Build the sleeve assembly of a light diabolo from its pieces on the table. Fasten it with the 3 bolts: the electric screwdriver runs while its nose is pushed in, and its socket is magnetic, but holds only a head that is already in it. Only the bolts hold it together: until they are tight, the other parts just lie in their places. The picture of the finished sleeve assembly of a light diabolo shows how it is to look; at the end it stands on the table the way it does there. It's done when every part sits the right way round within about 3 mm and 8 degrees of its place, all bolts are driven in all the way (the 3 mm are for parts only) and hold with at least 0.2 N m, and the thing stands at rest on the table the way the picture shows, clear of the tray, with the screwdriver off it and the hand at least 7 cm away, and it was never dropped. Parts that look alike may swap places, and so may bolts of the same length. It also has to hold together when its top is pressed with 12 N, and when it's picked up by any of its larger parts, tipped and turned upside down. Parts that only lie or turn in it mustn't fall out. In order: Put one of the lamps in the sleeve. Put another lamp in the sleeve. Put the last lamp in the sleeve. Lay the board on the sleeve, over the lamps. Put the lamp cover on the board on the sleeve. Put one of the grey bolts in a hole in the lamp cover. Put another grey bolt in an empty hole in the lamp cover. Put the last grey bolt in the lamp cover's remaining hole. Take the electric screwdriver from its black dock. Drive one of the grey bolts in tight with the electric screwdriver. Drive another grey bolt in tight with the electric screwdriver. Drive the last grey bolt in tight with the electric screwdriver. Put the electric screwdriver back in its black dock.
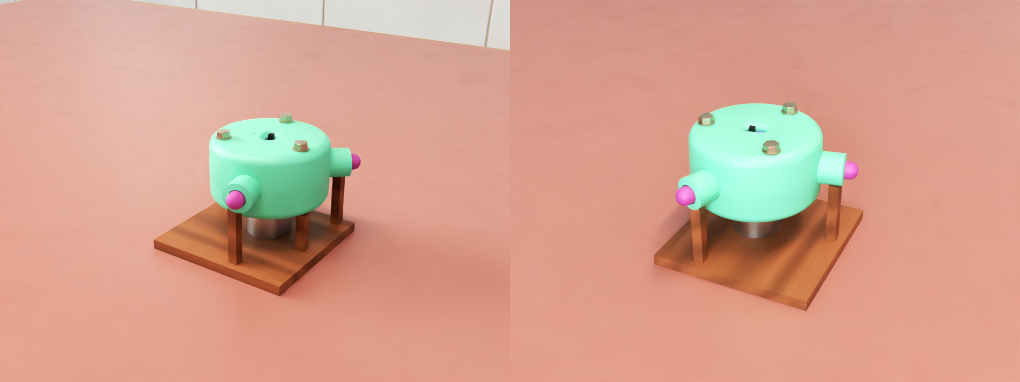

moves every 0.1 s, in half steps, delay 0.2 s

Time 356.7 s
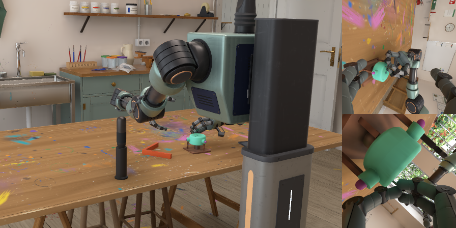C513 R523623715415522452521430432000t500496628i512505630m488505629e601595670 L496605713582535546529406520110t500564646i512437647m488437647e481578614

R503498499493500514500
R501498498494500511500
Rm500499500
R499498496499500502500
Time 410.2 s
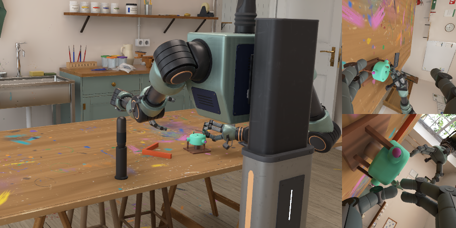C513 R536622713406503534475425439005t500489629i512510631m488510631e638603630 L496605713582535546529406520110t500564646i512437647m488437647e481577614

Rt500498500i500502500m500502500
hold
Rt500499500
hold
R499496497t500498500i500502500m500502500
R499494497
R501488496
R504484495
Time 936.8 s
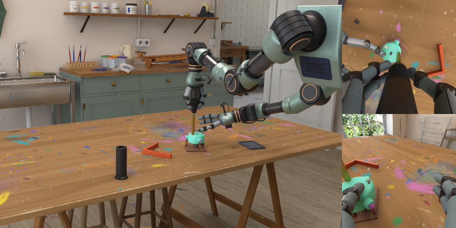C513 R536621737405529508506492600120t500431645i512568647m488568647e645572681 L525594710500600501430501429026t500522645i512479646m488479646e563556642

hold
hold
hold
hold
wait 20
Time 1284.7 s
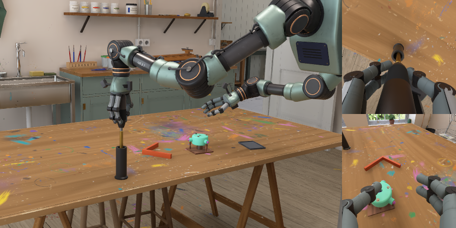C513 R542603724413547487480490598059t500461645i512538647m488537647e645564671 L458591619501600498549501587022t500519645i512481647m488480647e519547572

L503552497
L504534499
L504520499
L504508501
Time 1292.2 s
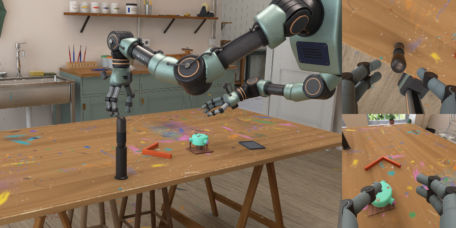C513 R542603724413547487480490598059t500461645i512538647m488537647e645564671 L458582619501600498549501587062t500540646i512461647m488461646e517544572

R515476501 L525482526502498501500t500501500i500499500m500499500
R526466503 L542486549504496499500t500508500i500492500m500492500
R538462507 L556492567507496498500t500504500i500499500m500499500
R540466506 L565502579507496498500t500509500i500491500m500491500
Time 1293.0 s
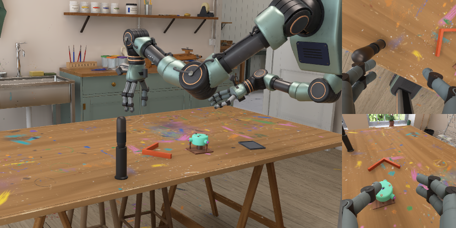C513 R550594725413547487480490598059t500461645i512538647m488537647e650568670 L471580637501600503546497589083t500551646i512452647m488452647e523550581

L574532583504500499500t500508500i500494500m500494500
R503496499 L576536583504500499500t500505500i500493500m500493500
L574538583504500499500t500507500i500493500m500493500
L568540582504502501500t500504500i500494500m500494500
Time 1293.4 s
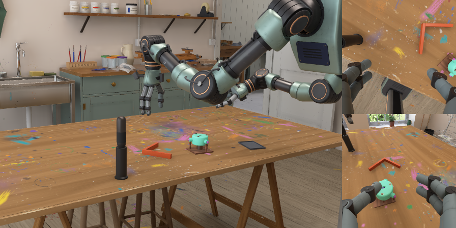C513 R550593725413547487480490598059t500461645i512538647m488537647e651568670 L486587654503600506545493589099t500559646i512444647m488444647e533557594

L563544583506504502500t500506499i500492499m500492499
L560544581506504502500
L562544580504506499500t500503500m500496500
L563544578504506501500
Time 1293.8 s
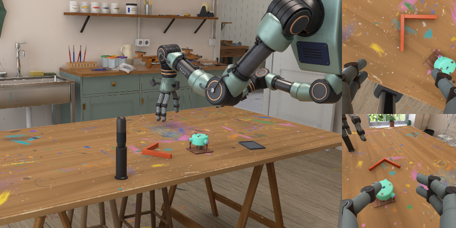C513 R551593725413547487480490598059t500461645i512538647m488537647e651568669 L500595672502600509546491588113t500566646i512436647m488436647e545561607

L559544577506506502500
L560548575508506503500
L561552578508508503500
L559556573506508502500
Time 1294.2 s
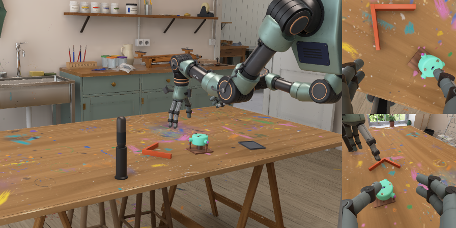C513 R551593725413547487480490598059t500461645i512538647m488537647e651568669 L513605689503599512550489586120t500569646i512432646m488431647e556560617

L551558564506508502500
L542556549506506502500
L528550534506504502500
L515538518
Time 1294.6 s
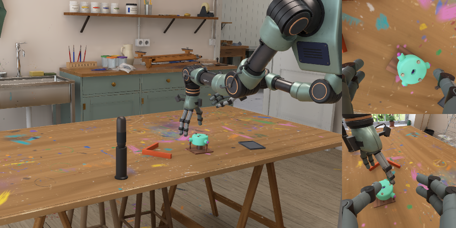C513 R551593725413547487480490598059t500461645i512538647m488537647e651568669 L524618704502599515555486583120t500569646i512432646m488432647e562555626

L507522505502502501500
L503510499
hold
hold
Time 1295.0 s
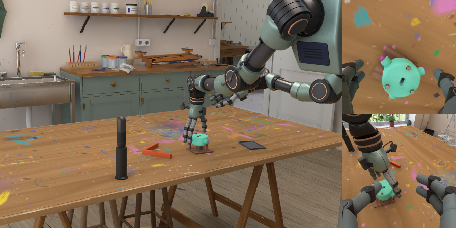C513 R551593725413547487480490598059t500461645i512538647m488537647e651568669 L529626710502599517557485581120t500569646i512432646m488432647e562552630

hold
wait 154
L501498496
L499502497
L498506495502500501500
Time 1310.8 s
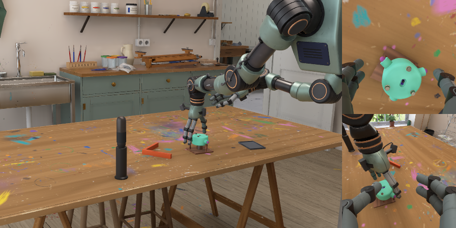C513 R551593725413547487480490598059t500461645i512538647m488537647e651568669 L528627710502599517557485581120t500569646i512432646m488432647e562551630

L496508494
L496510492
L498508495503500499500
L500506494
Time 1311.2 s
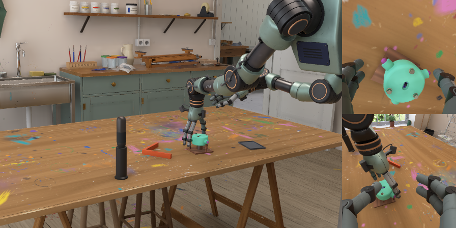C513 R551593725413547487480490598059t500461645i512538647m488537647e651568669 L528629709502598518557485581120t500569646i512432646m488432647e562552629

L503504492
L505500493
hold
L507498494
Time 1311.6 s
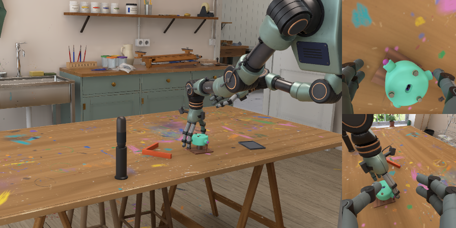C513 R551593725413547487480490598059t500461645i512538647m488537647e651568669 L527630709502598519557483581121t500569646i512432646m488432647e561552629

L507498494
L507498494
L506498496
L506500496
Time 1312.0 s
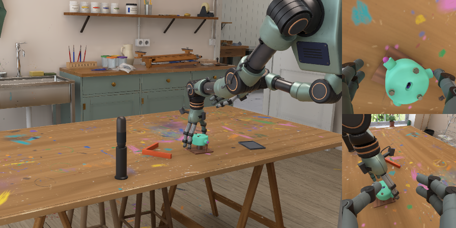C513 R551593725413547487480490598059t500461645i512538647m488537647e651568669 L528630708502598519557483581121t500570645i512432646m488432647e562553628

L507500494t500498500
L506498496
L505494498
L502488501
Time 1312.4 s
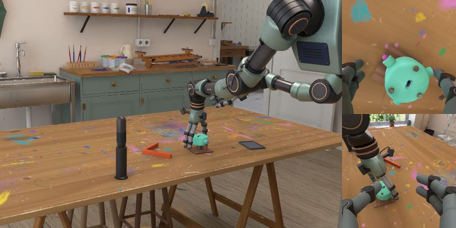C513 R551593725413547487480490598059t500461645i512538647m488537647e651568669 L529630708502598519557483581121t500570645i512432646m488432647e563554627

L501484504
L498482506t500501500
L499486504t500501500
L499490502
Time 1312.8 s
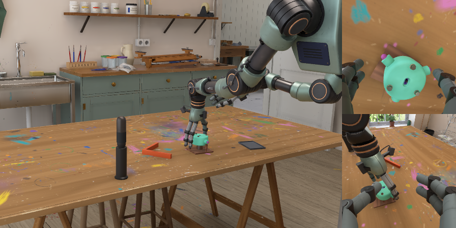C513 R551593725413547487480490598059t500461645i512538647m488537647e651568669 L529628709502598519557483581120t500568645i512432646m488432647e563554628

hold
hold
hold
hold
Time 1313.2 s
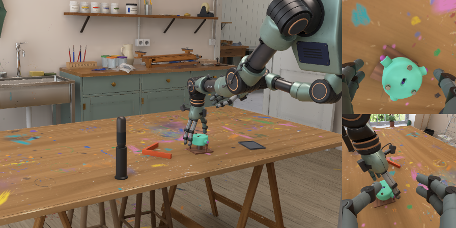C513 R551593725413547487480490598059t500461645i512538647m488537647e651568669 L529627709502598519557483581121t500569645i512432646m488432647e563553628

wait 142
L499500496
L498502495
L496506494
L495508496
L495510496
L498508495
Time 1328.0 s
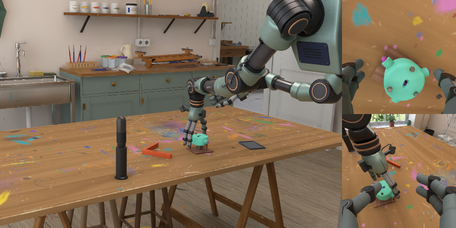C513 R551593725413547487480490598059t500461645i512538647m488537647e651568669 L528628709502598519557483581121t500569645i512432646m488432647e562553628

L500504494
L504500495
L507500494
L508498495t500499500
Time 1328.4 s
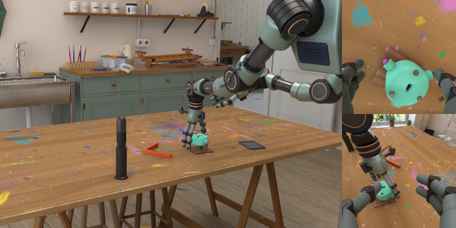C513 R551593725413547487480490598059t500461645i512538647m488537647e651568669 L527630708502598519557483581121t500570645i512432646m488432647e561552629

L507498494
L507498494
L507498494t500498501
L507498494
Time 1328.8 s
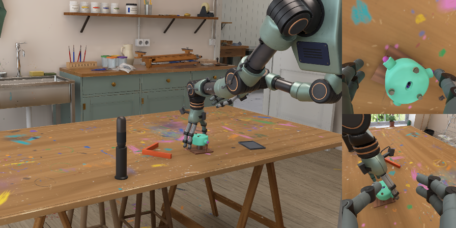C513 R551593725413547487480490598059t500461645i512538647m488537647e651568669 L528630708502598519557483581121t500570645i512432646m488432647e562554628

L506496496
L504492499
L502488501
L499484504
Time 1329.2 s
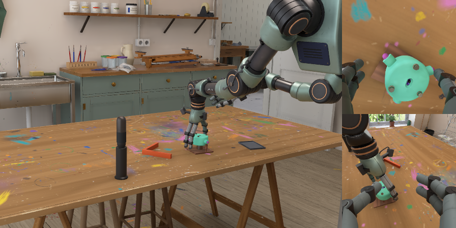C513 R551593725413547487480490598059t500461645i512538647m488537647e651568669 L529630707502598519557483581121t500569645i512432646m488432647e563555627

L497486503t500501500
L497486503
hold
hold
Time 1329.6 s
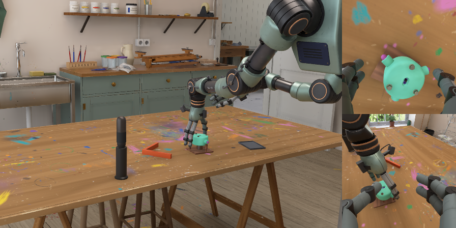C513 R551593725413547487480490598059t500461645i512538647m488537647e651568669 L529628708502598519557483581120t500569646i512432646m488432647e563554628

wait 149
L501494498
L501490496502500501500
L499486491506506502500
L499486485511514504500
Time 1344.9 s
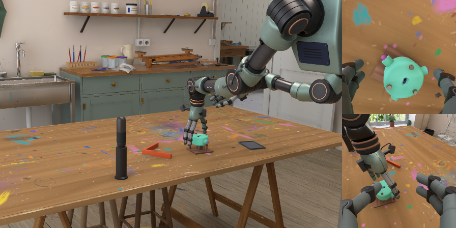C513 R551593725413547487480490598059t500461645i512538647m488537647e651568669 L529627709502598519557483581121t500570646i512432646m488432647e563554628

L497488473521526506500
L497494461531538509500
L496498452537546516500
L494500451540550519500
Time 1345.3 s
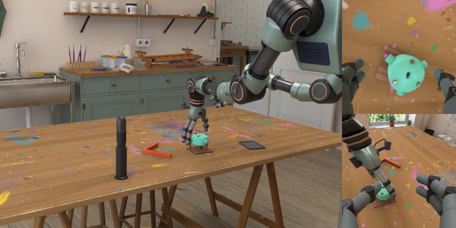C513 R551593725413547487480491598059t500461645i512538647m488537647e651568669 L528625705502596529568477570121t500570646i512432646m488432647e566561621

L493504455541548521500
L492508459539542523500
L493512466531532520500
L496514477522522515500
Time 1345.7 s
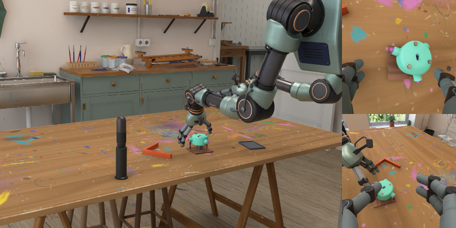C513 R551593725413547487480490598059t500461645i512538647m488537647e651568670 L527625697504584554590473535121t500570646i512432646m488432647e570572602

L498516487514514509500
L502512494
L503506499
hold
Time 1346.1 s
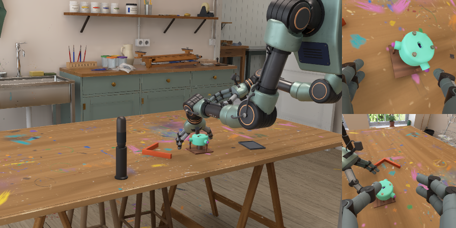C513 R551593725413547487480490598059t500461645i512538647m488537647e651568670 L526628693505576564596478518121t500570646i512432646m488432647e569576591

hold
L501498498
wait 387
L503494499
L503490497
L502478494
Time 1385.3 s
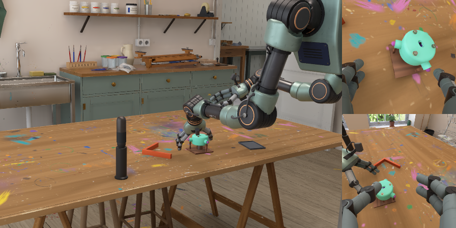C513 R551593725413547487480490598059t500461645i512538647m488537647e651568670 L526629693505576564596478519121t500570646i512432646m488432647e569576591

L501466492
L501448485
L502436477
L501430475
